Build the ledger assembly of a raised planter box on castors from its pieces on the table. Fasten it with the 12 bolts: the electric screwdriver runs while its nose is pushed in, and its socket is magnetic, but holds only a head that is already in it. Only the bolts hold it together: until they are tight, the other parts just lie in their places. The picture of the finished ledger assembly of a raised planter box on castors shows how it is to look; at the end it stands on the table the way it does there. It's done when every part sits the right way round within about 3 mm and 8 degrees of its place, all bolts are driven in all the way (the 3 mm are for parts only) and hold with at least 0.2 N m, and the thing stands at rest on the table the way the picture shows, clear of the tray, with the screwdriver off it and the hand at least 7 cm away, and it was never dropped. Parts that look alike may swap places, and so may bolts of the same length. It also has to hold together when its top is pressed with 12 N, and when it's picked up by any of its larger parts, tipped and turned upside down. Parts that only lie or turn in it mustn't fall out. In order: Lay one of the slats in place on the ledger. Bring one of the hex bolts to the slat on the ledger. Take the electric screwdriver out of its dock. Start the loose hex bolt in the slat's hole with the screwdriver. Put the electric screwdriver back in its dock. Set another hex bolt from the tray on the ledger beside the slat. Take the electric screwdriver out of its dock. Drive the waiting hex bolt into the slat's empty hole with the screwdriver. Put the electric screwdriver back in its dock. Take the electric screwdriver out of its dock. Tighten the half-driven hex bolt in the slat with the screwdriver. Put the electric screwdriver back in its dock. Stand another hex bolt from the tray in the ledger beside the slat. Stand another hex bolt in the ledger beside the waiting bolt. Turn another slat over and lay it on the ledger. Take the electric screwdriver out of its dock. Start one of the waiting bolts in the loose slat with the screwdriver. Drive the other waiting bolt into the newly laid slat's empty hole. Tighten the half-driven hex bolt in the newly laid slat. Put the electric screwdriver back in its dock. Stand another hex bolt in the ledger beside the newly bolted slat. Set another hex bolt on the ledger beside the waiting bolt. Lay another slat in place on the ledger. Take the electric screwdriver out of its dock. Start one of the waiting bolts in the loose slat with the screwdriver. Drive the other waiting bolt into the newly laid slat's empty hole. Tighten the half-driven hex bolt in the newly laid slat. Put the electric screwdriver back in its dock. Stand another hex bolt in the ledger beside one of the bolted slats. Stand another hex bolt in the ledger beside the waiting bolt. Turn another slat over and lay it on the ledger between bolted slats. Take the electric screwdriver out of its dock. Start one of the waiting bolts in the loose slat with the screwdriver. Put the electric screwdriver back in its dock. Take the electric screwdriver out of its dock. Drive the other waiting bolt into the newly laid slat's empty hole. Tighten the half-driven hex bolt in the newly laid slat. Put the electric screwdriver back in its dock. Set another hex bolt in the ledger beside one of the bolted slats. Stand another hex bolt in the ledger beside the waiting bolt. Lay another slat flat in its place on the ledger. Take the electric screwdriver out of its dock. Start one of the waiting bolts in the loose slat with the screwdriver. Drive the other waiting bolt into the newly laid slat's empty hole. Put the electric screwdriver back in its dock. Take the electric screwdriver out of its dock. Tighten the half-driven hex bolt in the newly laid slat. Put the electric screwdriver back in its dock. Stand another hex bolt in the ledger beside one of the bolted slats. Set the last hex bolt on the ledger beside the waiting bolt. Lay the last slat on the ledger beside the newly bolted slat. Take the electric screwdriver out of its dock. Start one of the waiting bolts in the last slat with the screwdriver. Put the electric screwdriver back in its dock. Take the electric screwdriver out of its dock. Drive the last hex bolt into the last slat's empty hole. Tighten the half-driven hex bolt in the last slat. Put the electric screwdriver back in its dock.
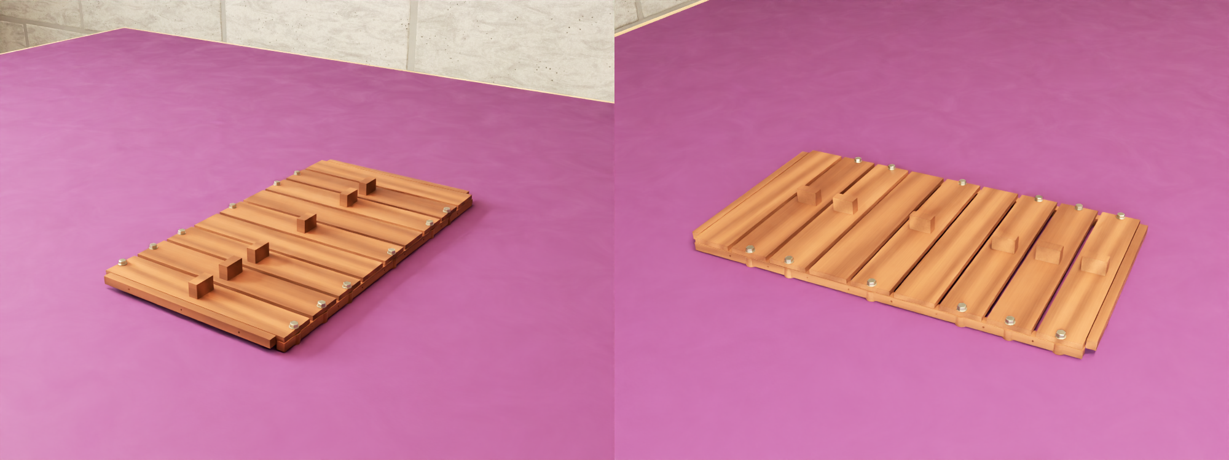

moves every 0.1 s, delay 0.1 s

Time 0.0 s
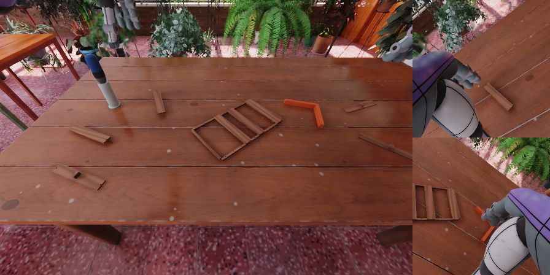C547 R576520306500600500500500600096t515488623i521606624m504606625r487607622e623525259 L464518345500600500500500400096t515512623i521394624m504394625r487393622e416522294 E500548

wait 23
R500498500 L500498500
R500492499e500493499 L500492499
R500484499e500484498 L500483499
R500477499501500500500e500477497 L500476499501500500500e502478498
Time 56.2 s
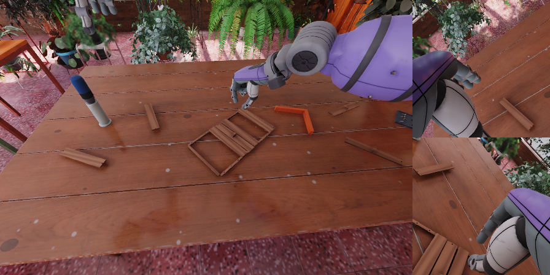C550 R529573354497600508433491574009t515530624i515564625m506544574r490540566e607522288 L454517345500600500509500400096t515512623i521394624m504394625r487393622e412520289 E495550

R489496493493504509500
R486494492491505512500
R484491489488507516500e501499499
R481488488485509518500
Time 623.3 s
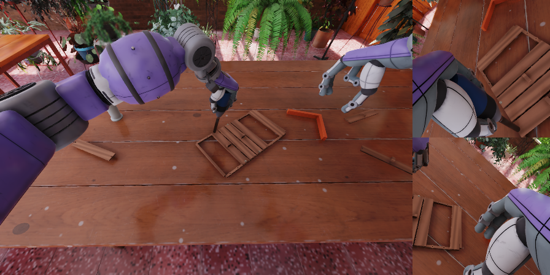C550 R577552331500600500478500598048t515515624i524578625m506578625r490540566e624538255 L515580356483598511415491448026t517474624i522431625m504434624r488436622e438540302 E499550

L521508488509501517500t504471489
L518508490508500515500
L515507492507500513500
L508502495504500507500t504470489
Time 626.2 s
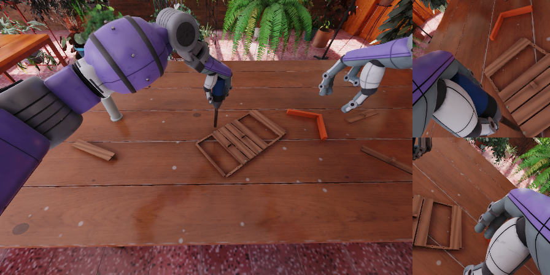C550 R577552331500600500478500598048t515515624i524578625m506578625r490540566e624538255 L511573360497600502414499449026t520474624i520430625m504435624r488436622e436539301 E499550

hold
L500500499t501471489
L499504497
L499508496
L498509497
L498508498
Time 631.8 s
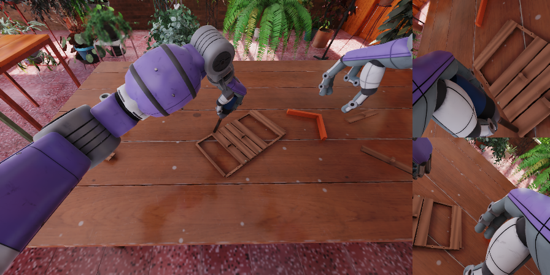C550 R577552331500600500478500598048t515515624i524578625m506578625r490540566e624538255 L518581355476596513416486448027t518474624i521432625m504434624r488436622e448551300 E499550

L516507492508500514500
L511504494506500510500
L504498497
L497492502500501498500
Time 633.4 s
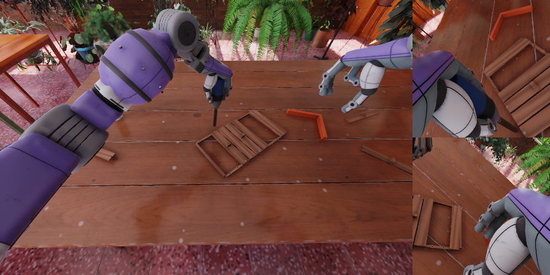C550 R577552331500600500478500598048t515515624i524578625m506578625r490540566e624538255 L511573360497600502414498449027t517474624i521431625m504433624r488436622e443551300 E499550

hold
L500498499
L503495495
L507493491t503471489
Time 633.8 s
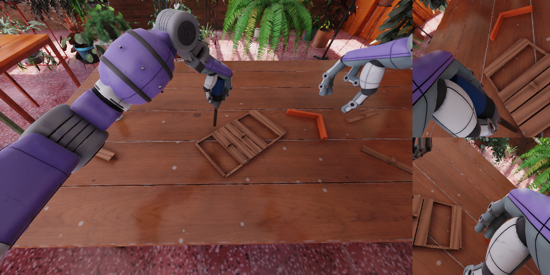C550 R577552331500600500478500598048t515515624i524578625m506578625r490540566e624538255 L511573360497600502414498449027t517474624i521431625m504433624r488436622e443551299 E499550

L513495482499500500500
L519499473498500499500e500505498
L523502468
L525502467
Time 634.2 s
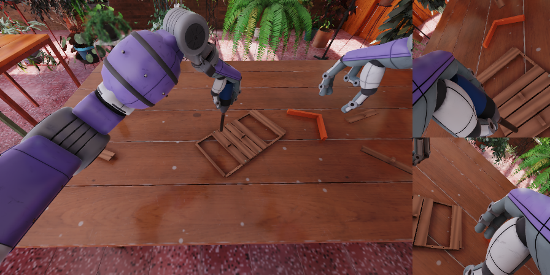C550 R577552331500600500478500598048t515515624i524578625m506578625r490540566e624538255 L517572351498600501414499449027t518474624i521431625m504433624r488436622e443552299 E499550

L527501466498500499500
L527500465
L525499467
L522499470499500500500
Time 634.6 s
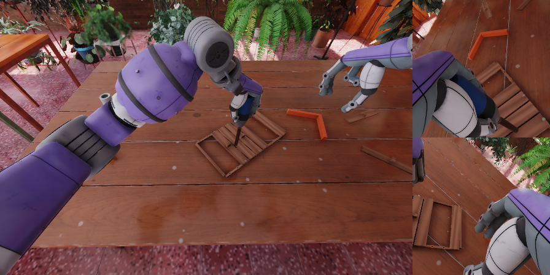C550 R577552331500600500478500598048t515515624i524578625m506578625r490540566e624538255 L529572336499600499414499449027t518474624i521431625m504433624r488436622e447556298 E499550

L518499475498500499500
L512500483
L506500491
hold
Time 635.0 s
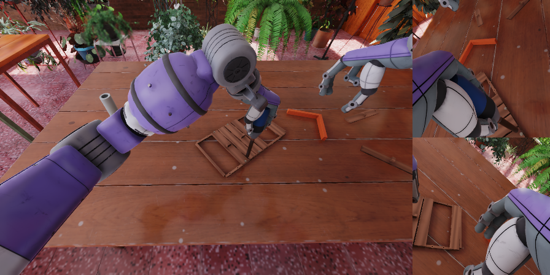C550 R577552331500600500478500598048t515515624i524578625m506578625r490540566e624538255 L536573327499600498414498449027t518474624i521431625m504433624r488436622e451558298 E499550

L500499500
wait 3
L499502500
L497506499
L496509499
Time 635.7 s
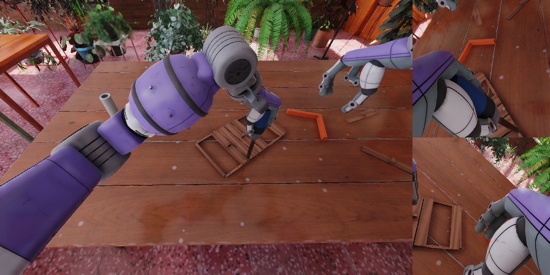C550 R577552331500600500478500598048t515515624i524578625m506578625r490540566e624538255 L536573327500600497414498449027t518474624i521431625m504433624r488436622e451558297 E499550

L497510500
L499507500
Lt502471490
hold
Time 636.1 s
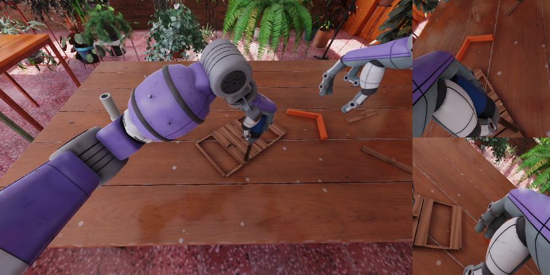C550 R577552331500600500478500598048t515515624i524578625m506578625r490540566e624538255 L535577327500600497414498449027t518474624i521431625m504433624r488436622e450561296 E499550

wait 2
L500499500
L500501500
L500504499
L500506499
L500506500
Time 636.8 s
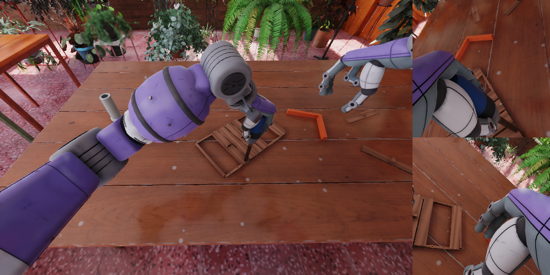C550 R577552331500600500478500598048t515515624i524578625m506578625r490540566e624538255 L535578327500600497414498449027t518474624i521431625m504433624r488436622e449561296 E499550

L500508500
L500509500
L499509500
L499509500t502471489
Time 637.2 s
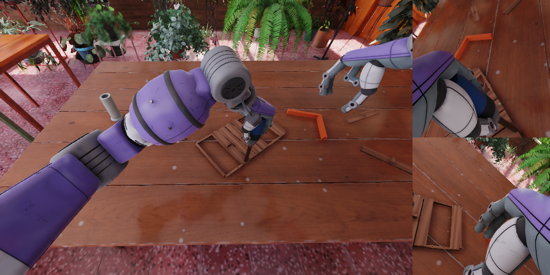C550 R577552331500600500478500598048t515515624i524578625m506578625r490540566e624538255 L535580327500600498414499449026t518474624i521432625m504434624r488436622e449562295 E499550

L499511500
hold
L499512499t500470489i499518495m500504499
hold
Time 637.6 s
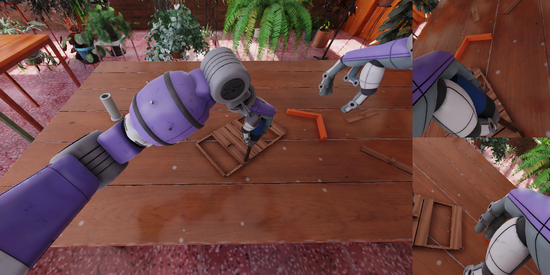C550 R577552331500600500478500598048t515515624i524578625m506578625r490540566e624538255 L535580327500600498414499449026t519474624i521432625m504434624r488436622e449562295 E499550

L499512500
L499513500
hold
hold
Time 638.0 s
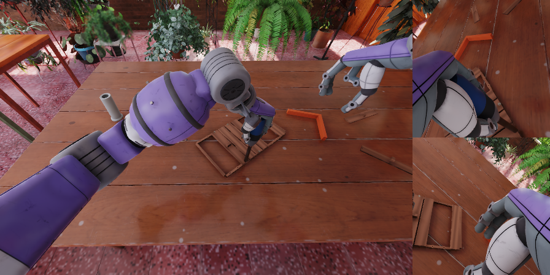C550 R577552331500600500478500598048t515515624i524578625m506578625r490540566e624538255 L535580327500600498414499449026t518474624i520432625m504434624r488436622e449562295 E499550

hold
hold
hold
hold
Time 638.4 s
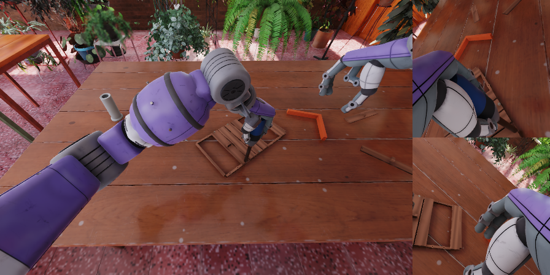C550 R577552331500600500478500598048t515515624i524578625m506578625r490540566e624538255 L535580327500600498414499449026t518474624i520432625m503434624r488436622e449562295 E499550

hold
L499511500
L499512500
hold
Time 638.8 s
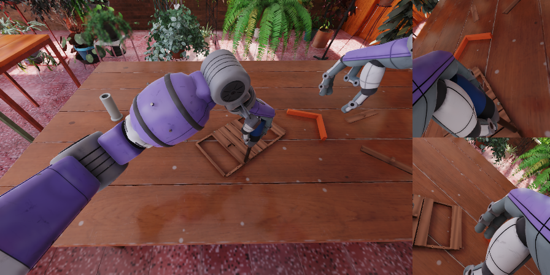C550 R577551331500600500478500598048t515515624i524578625m506578625r490540566e624538255 L535581327500600498414499449027t518474624i520432625m503434624r488436622e449563295 E499550

L499512501
hold
L499513500
hold
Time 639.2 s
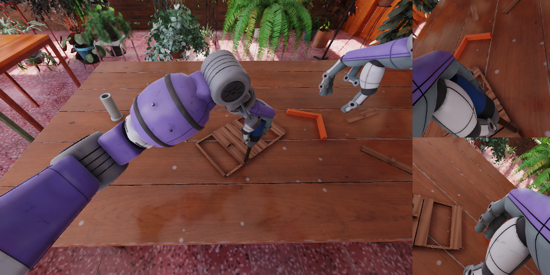C550 R577551331500600500478500598048t515515624i524578625m506578625r490540566e624538255 L535581327500600498414499449027t518474624i520432625m503434624r488436622e449563295 E499550

L498512500
hold
hold
hold
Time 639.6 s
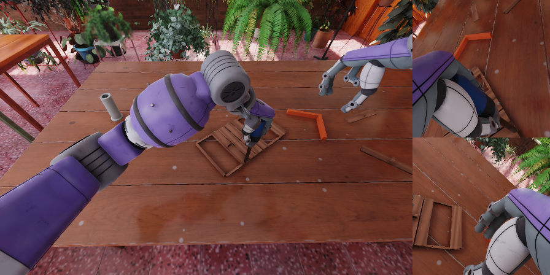C550 R577551331500600500478500598048t515515624i524578625m506578625r490540566e624538255 L535581327500600498414499449026t521474624i520432625m504434624r488436622e449563295 E499550

hold
hold
hold
L499510501e513523486
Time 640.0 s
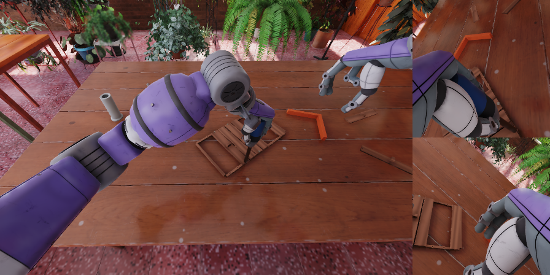C550 R577551331500600500478500598048t515515624i524578625m506578625r490540566e624538255 L535581327500600498414499449026t521474624i520432625m504434624r488436622e449563295 E499550

L499502501
L497496502499500499500
L492496506497500495500t499471489m501505498
L486501508495500490500
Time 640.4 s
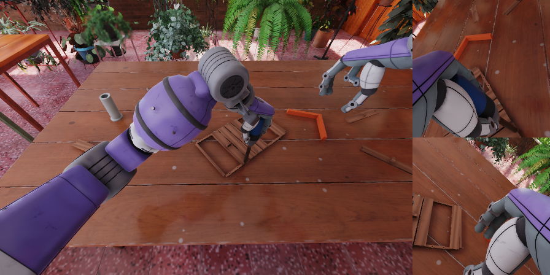C550 R577552331500600500478500598048t515515624i524578625m506578625r490540566e624538255 L534580327501600496414499449026t520474624i520431625m504433624r488436622e453567292 E499550

L482502510493500486500e473508491
L480504511491500484500e469506490
L479506512491500483500
L480507512491500484500
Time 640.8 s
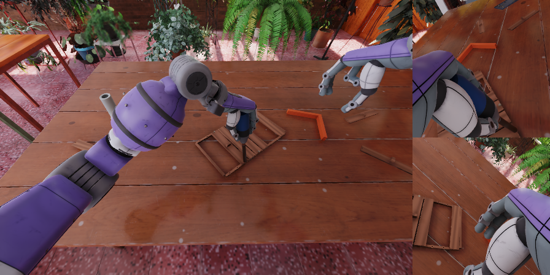C550 R577552331500600500478500598048t515515624i524578625m506578625r490540566e624538255 L527581331522596485415511448027t519474624i520431625m504433624r488436622e443570289 E499550

L482508510492500486500t501471489
L487506508494499489500
L493501504497499494500
L500494499500500500500
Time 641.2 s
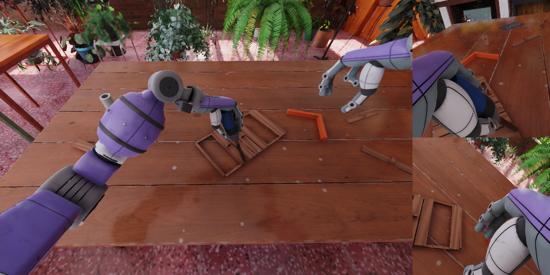C550 R577552331500600500478500598048t515515624i524578625m506578625r490540566e624538255 L521583334540588475419521446027t519474624i520431625m504433624r488436622e437575283 E499550

L507489495504500506500
L513484493507500511500t502471489
L518479493508500515500
L521479493509500516500
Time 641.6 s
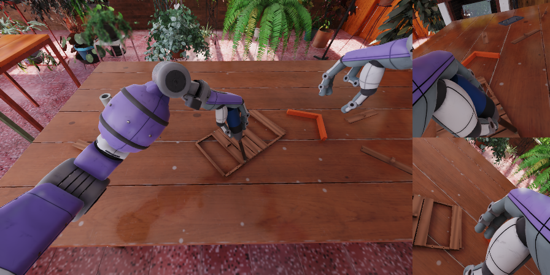C550 R577552331500600500478500598048t515515624i524578625m506578625r490540566e624538255 L525579332530593481417516447027t519474624i520431625m504433624r488436622e439573286 E499550

L522485491509500516500
L520492489509500516500t502471489
L518495490508500514500m500506498
L513497492507500511500
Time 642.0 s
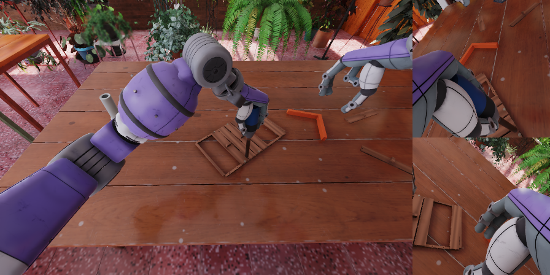C550 R577552331500600500478500598048t515515624i524578625m506578625r490540566e624538255 L532574329509599492414504449027t519474624i520431625m504433624r488436622e447563294 E499550

L507498495t502471489
Li500519494
hold
hold
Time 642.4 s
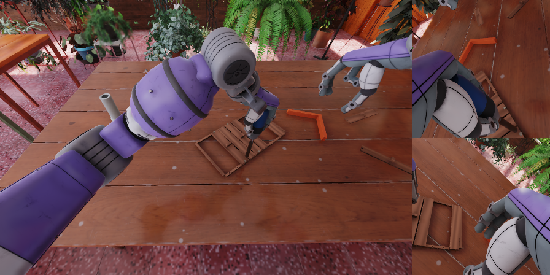C550 R577552331500600500478500598048t515515624i524578625m506578625r490540566e624538255 L535573327499600498414499449027t520474624i521431625m504433624r488436622e452560296 E499550

Lt502471489
hold
L499494500
L499484501
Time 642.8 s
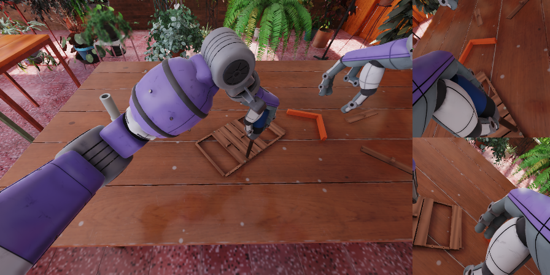C550 R577552331500600500478500598048t515515624i524578625m506578625r490540566e624538255 L535573327500600498414499449026t520474624i521431625m504433624r488436622e452560296 E499550

L493476504500498500500t502471489
L480474509500494500500e485481508
L467473514500491500500e472476508
L461473516499489500500
